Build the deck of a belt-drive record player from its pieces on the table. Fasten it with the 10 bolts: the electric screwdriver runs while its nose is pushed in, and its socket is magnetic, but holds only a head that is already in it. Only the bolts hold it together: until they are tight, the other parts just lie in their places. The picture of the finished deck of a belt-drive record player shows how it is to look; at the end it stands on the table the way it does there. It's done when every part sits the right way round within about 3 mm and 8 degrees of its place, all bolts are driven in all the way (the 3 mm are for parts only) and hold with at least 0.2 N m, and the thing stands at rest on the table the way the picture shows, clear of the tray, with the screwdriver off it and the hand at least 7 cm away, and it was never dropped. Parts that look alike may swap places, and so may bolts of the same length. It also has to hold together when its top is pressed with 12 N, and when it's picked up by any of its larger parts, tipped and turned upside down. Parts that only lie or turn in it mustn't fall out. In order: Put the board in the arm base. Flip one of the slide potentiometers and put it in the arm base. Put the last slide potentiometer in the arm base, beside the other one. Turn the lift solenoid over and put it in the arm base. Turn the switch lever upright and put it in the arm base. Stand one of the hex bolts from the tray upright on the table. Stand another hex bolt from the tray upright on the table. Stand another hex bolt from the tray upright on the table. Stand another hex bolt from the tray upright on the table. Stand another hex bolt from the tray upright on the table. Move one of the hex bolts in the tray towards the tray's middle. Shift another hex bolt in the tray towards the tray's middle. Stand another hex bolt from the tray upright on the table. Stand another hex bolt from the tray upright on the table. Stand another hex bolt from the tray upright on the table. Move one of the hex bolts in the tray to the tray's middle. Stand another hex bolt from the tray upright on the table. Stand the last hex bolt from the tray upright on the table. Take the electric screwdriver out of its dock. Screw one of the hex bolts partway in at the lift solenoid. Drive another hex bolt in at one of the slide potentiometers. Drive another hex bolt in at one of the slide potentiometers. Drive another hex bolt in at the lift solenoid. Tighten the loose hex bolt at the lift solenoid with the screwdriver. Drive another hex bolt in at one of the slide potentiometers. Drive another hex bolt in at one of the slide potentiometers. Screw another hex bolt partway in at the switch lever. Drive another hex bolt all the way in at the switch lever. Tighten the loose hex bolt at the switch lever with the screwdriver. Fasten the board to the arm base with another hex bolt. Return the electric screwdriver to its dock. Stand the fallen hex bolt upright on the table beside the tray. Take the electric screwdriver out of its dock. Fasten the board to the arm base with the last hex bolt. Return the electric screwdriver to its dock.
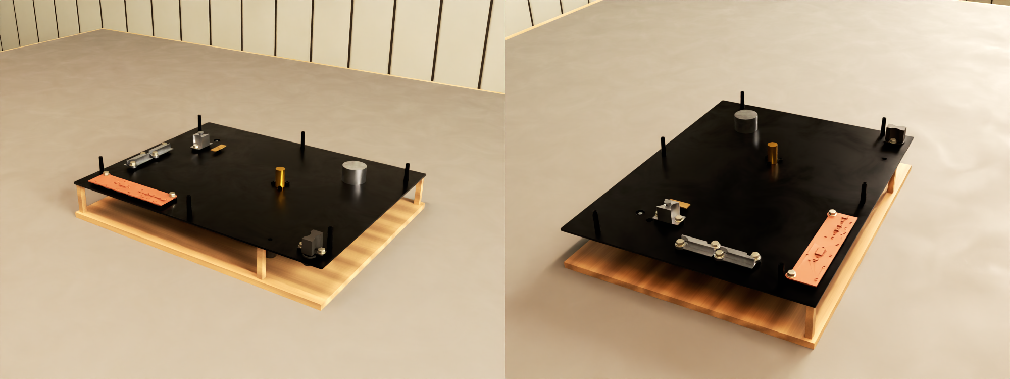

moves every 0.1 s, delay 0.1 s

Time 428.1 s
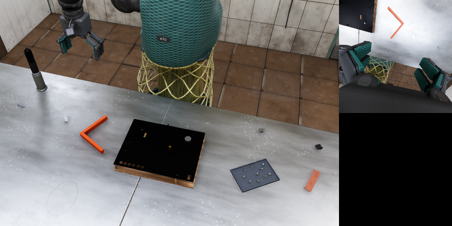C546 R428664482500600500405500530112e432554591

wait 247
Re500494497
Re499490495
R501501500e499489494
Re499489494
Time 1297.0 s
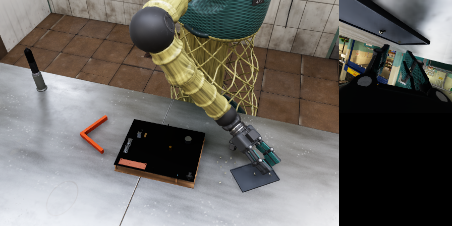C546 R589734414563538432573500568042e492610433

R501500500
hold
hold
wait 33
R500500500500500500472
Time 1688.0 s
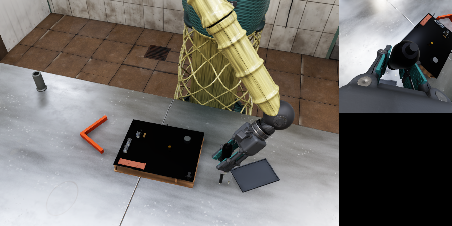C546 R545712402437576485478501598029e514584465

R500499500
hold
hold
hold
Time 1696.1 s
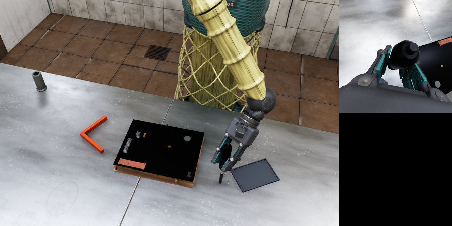C546 R545712401453576456433502574029e509575469

R500493500
R500489500
R500486501
R496483503
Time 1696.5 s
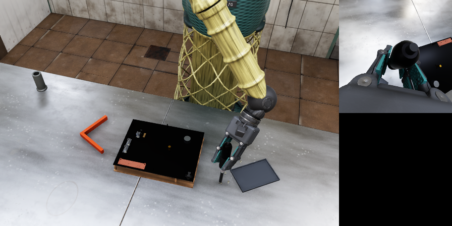C546 R545710401453576456433502574029e508573469

R491481505500501500500
R479478511500502500500
R467477517500504500500
R459479521500505500500
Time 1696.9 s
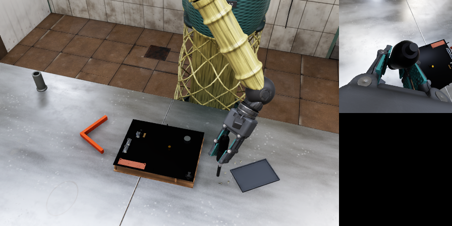C546 R541703404452576456434502575029e504567473

R457484522501505500500
R457487522501505500500
R457487521500505501500
R457489522500506501500
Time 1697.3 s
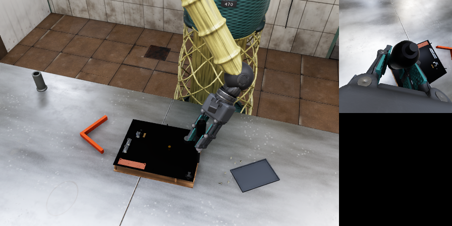C546 R523695413450577459439502579029e490557480

R457491522500506500500
R455493523500505500500
R455494524500505500500
R454496525501505501500
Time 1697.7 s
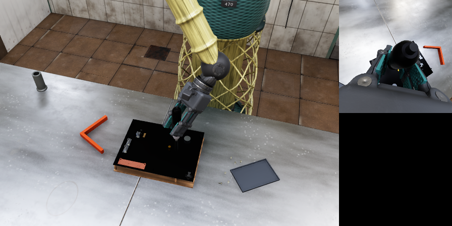C546 R504692422447576463445502584029e478551488

R453498524501506501500
R454500523500506500500
R455502523500505500500e467499518
R456504522500505500500
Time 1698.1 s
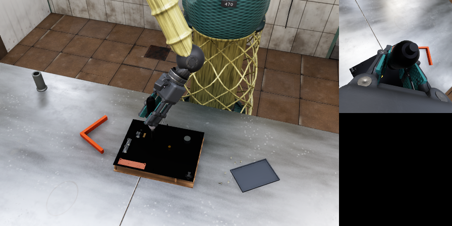C546 R484691433444576468452502588029e464548496

R459506520500505500500
R468508516500504501500
R478510511500503501500
R488510507
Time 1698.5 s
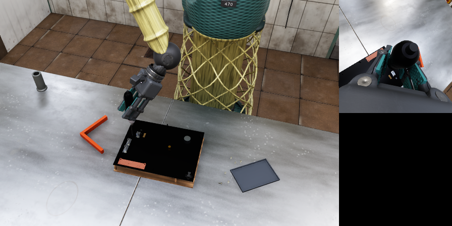C546 R467694441442576471457502590029e453548502

R493510504
R497506502
hold
hold
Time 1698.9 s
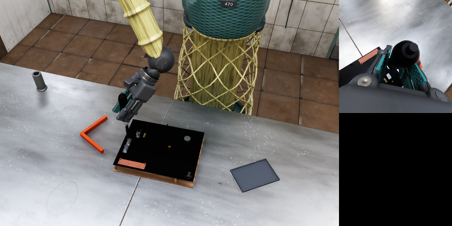C546 R462698443442576472459502591029e450551501

hold
hold
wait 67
R500500502
R500502503
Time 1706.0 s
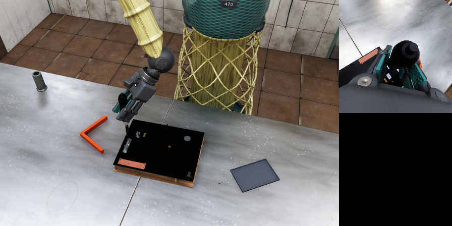C546 R462698443442576472459502591029e450551501

R500503502
R500503501
R500502501
R501502501
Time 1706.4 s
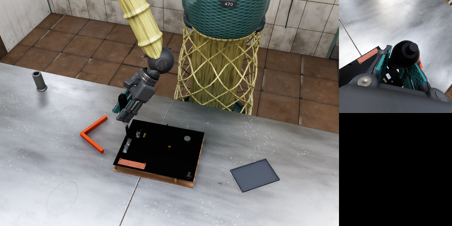C546 R462700444442576472459502591029e450552501

R501502501
hold
R501500500
R501500500
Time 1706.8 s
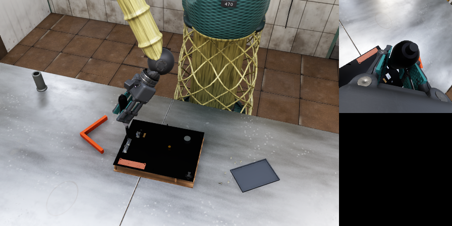C546 R462701444442576472459502591029e450553500

R501501500
R501501500
R501501500
hold
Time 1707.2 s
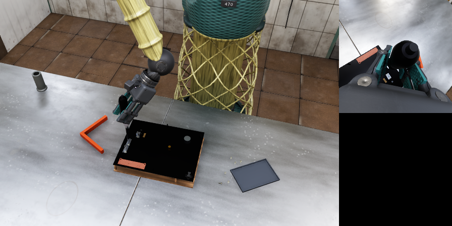C546 R462702444442576472459502591029e450553499

R501500501
R501501501
R500501500
R500500500
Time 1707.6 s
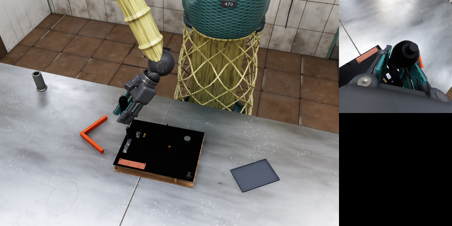C546 R463702444442576472459502591029e450554499

R500500500
R501501501
hold
R501500500
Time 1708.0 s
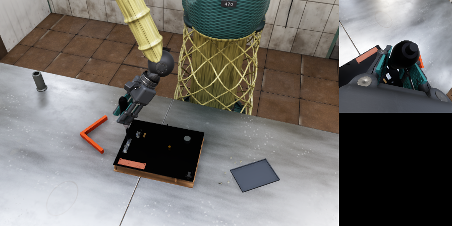C546 R462703444442576472459502591029e450554499

R500500500
R500501501
hold
R501499500
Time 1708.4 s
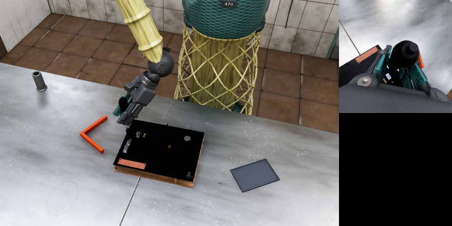C546 R462703444442576472459502591029e450555498

hold
R500499500
hold
hold
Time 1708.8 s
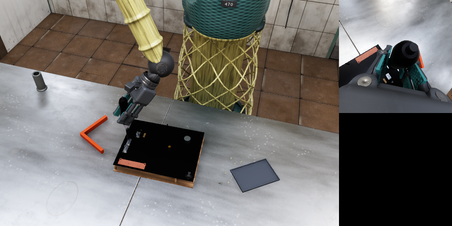C546 R462703444442576472459502591029e450555498

hold
hold
hold
hold
hold
R501499500
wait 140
R501496501
R501491501
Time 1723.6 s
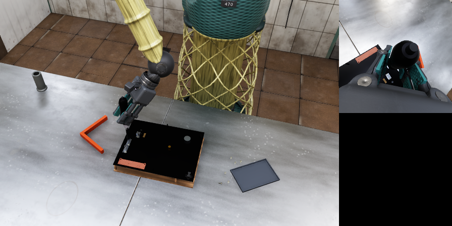C546 R462703444442576472459502591029e450555498

R501485501
R501479501
R504478500501499500500
R510479496500496500500
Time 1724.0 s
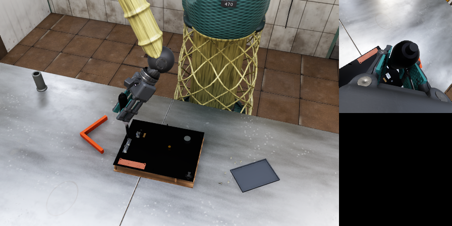C546 R462698444442576472459502591029e450550502

R522483492500491500500
R533485487500486500500
R540489485500483500500
R543493485500481500500e514497494
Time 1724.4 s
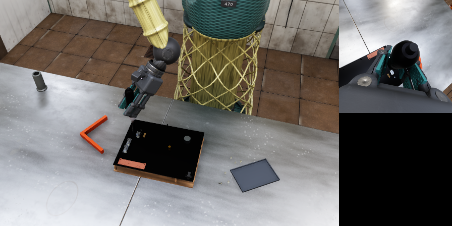C546 R471691441446576465448502585029e454545504

R543496484500481500500
R543499483500481500500
R543501483500480500500
R543502484500480499500
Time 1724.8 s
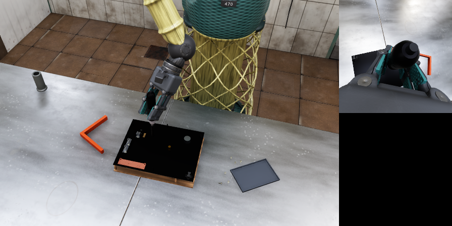C546 R489689434457576452427501568029e462543501

R542503485500481499500e509506490
R543503485499481500500
R544505484499480500500
R545507484500480499500
